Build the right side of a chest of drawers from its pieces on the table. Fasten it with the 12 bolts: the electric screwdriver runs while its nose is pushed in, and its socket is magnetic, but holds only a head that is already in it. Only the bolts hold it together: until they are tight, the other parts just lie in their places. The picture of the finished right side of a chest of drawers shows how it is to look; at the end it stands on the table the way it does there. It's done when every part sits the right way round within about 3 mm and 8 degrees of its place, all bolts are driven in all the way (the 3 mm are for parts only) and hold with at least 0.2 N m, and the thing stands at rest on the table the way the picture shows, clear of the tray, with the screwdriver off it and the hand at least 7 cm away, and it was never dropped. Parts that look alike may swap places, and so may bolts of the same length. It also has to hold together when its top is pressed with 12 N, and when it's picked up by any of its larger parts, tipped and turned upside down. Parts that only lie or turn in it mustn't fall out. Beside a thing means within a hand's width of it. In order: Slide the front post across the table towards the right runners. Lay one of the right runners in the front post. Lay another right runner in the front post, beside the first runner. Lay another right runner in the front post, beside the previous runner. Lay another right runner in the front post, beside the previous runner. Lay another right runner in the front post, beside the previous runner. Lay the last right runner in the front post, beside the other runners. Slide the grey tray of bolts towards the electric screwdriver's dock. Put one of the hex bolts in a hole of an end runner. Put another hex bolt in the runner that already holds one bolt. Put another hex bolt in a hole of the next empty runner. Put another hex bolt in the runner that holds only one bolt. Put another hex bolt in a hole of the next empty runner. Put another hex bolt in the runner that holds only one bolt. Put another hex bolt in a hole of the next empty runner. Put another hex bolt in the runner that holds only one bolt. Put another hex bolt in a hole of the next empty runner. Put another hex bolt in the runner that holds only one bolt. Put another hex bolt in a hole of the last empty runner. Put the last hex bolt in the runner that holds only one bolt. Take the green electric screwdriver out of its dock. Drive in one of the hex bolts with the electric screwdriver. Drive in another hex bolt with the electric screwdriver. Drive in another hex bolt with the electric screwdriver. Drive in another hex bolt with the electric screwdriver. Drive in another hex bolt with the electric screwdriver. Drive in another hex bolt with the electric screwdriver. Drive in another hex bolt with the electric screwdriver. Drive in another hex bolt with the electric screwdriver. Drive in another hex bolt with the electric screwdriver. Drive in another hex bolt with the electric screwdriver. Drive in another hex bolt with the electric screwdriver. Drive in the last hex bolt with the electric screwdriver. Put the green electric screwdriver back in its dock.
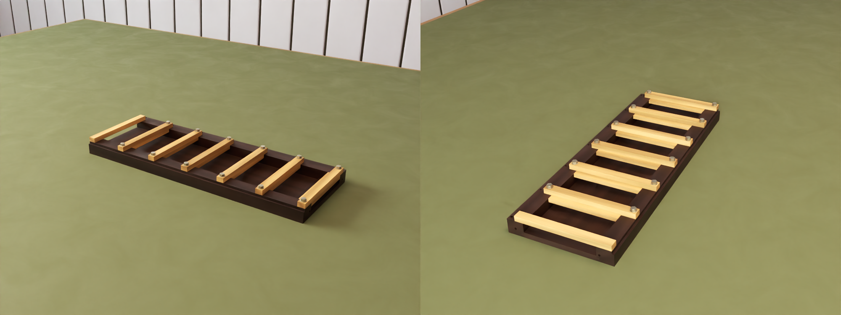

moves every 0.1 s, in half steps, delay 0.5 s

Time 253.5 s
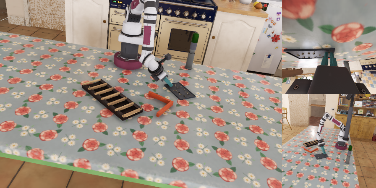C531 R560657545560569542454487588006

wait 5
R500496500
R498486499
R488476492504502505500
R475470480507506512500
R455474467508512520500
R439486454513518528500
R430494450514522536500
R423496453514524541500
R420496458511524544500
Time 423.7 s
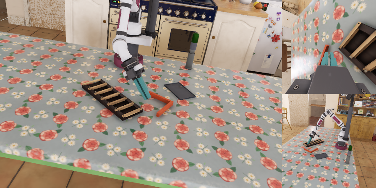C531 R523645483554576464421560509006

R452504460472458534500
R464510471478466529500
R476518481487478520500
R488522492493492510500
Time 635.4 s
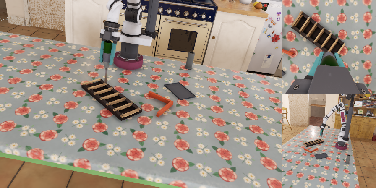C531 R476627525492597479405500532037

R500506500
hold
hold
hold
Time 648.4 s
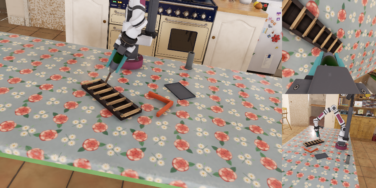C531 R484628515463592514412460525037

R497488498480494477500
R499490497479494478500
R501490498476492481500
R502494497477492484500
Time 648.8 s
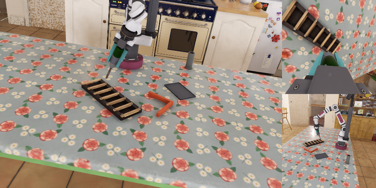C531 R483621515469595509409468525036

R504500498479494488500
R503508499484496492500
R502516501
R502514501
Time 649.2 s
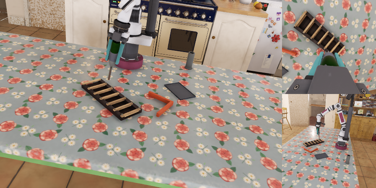C531 R483619514486599492404489524037

R502506501500500500500
R500500500
hold
hold
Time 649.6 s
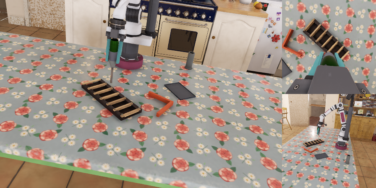C531 R484621513495597478402500521037

hold
hold
hold
hold
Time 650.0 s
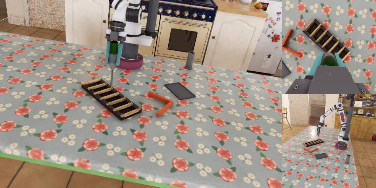C531 R484622513495597478402500521037

hold
hold
hold
hold
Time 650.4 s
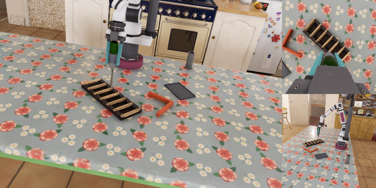C531 R484622513495597478402500521037

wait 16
R501500503
R503502507
R503502509
R503504509
R503504507
R502504504
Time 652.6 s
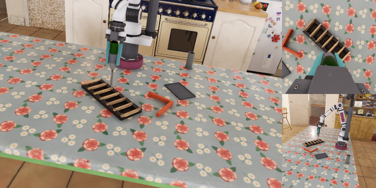C531 R484623514495597478402500521037

R502504501
R500504500
R500502500
R500502500
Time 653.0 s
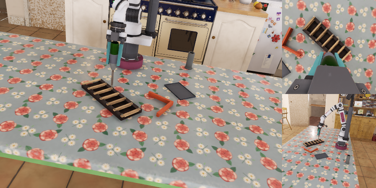C531 R484624515495597478402500521037

R498502499
R498500499
R498500499
hold
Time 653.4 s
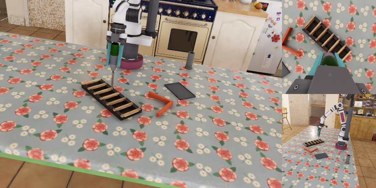C531 R485625515495597478402500521037

R500500500
hold
hold
hold
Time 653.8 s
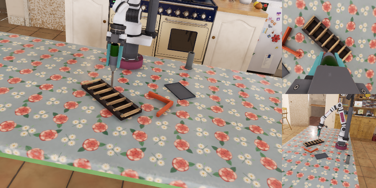C531 R484626515495597478402500521037

hold
hold
hold
hold
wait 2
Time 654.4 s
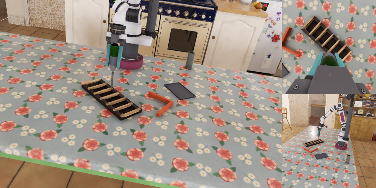C531 R484626515495597478402500521037

hold
hold
R500502500
hold
hold
R500504500
hold
R500504500
R500504500
R500506500
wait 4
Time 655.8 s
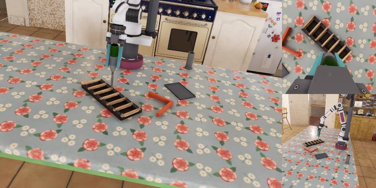C531 R484626515495597478402500521037

hold
hold
hold
hold
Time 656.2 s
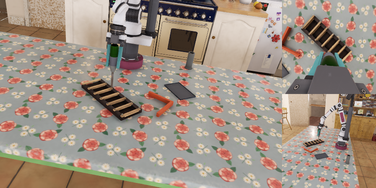C531 R484626515495597478402500521037

hold
R500504500
hold
hold
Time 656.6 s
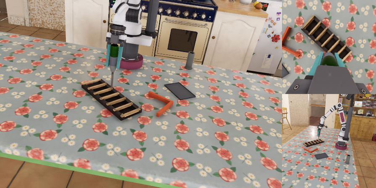C531 R484626515495597478402500521037

hold
hold
hold
hold
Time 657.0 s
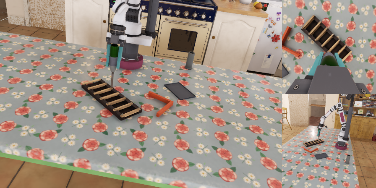C531 R484627515495597478402500521037

hold
hold
hold
hold
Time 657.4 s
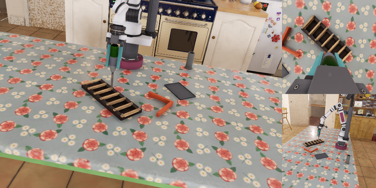C531 R484627515495597478402500521037

hold
hold
hold
R500504500
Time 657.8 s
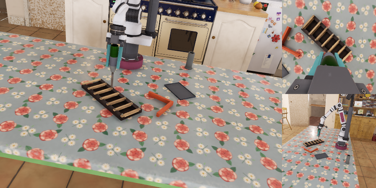C531 R484627515495597478402500521037

R500506500
hold
R500506500
hold
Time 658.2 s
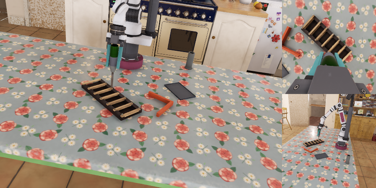C531 R484627515495597478402500521037

hold
hold
R500506500
hold
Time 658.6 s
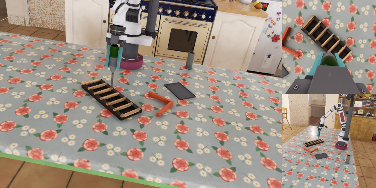C531 R484627515495597478402500521037

hold
hold
R500506500
hold
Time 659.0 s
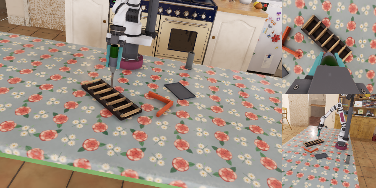C531 R484627515495597478402500521037

hold
R500506500
hold
hold
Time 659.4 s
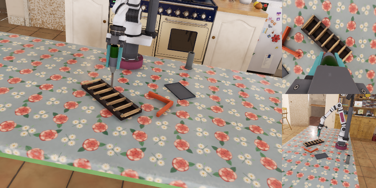C531 R484627515495597478402500521037

R500506500
hold
R500506500
hold
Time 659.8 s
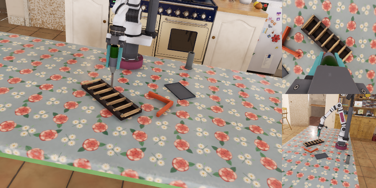C531 R484628515495597478402500521037

R500506500
hold
R500506500
hold
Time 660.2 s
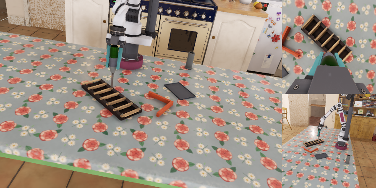C531 R484628515495597478402500521037

R500506500
hold
hold
hold
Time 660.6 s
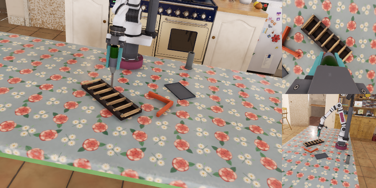C531 R484628515495597478402500521037

hold
hold
hold
hold
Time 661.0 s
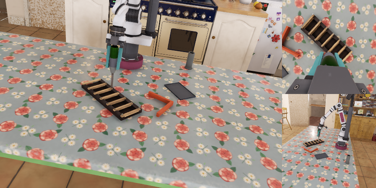C531 R484628515495597478402500521037

hold
hold
hold
hold
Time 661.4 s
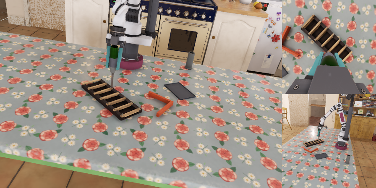C531 R484628515495597478402500521037

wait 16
R500504500
R500500500
R501496498502500501500
R506496492507500504500
R511498488509500508500
R512498486510500510500
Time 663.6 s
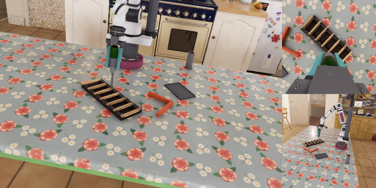C531 R484628515495597478402500521037

R513500485510498510500
R513500485510498510500
R513500485512500511500
R510502485512500511500
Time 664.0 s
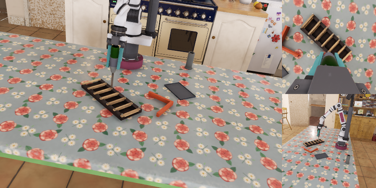C531 R485627514491598483402495521037

R512504486510500510500
R512502486512500511500
R512502486512498511500
R510504485512498511500
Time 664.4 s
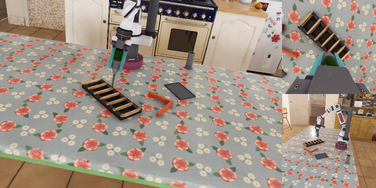C531 R488628511482598494403483519037

R509504487512500511500
R510502490510500510500
R507496493509498508500
R504482493504498505500
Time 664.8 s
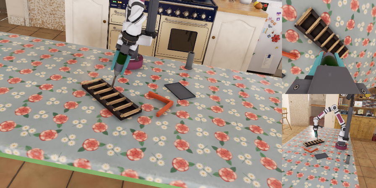C531 R490629508473596505405473517037

R502470497
R499464497498500496500
R498464499495498489500
R497472498488496482500
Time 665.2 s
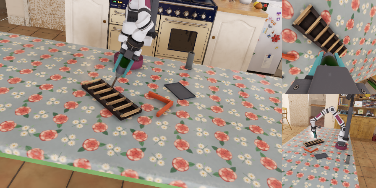C531 R492629506466593513408464514037

R496482495481494478500
R498488496480494477500
R499490497479494478500
R499490497477494480500
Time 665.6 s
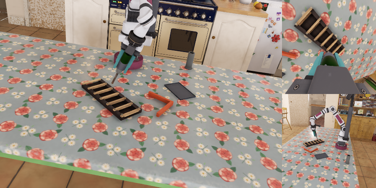C531 R492622505469594511406468514037

R501492498476496481500
R503498499478496485500
R503508499482498490500
R503514499
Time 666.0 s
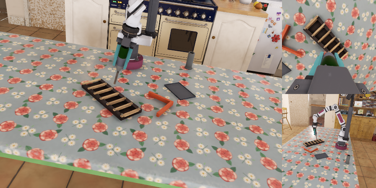C531 R492620504485599495402486513036

R502514501
R500508500500498500500
hold
R499498502500500500500
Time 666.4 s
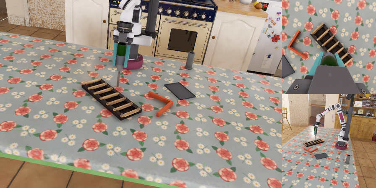C531 R492620504497598478401500511037

hold
hold
hold
hold
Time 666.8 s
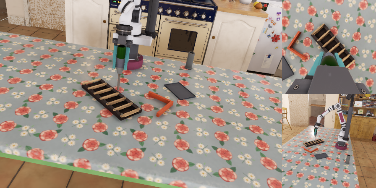C531 R492622504498597477401500510037

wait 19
R501500503
R503502507
R503504507
R502506508
R501506506
R502504501
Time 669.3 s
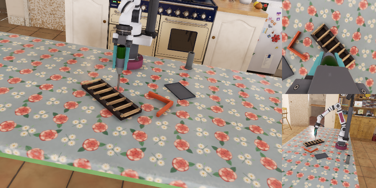C531 R492623504498597477401500510037

R501504498
hold
R500502500
R500502500
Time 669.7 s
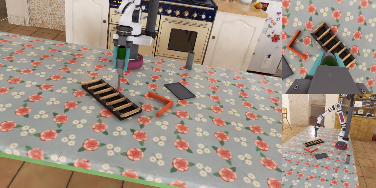C531 R493624506498597477401500510037

R499500502
R499500502
R499502502
hold
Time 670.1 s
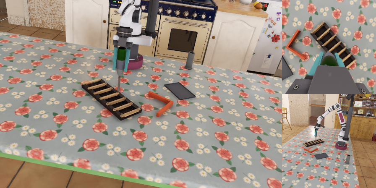C531 R493625505498597477401500510037

R498504503
hold
R499504502
hold
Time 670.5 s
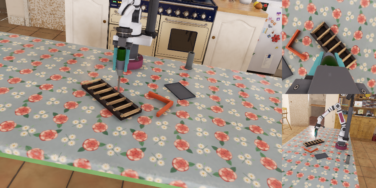C531 R493625505498597477401500510037

hold
hold
hold
hold
